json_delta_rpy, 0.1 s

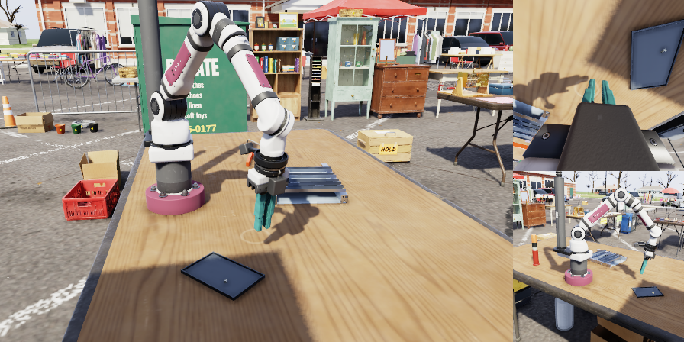R 199 -323 71, -7 17 -98, -91 -41 -1, 12. Camera 49 -1078 455, 17 93 -32, 98 -18 0

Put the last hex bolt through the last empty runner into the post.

{"arm": {"position": {"x": -14.6, "y": -17.7, "z": -3.5}, "rotation": {"roll": 0.4, "pitch": 0.1, "yaw": -6.4}}}
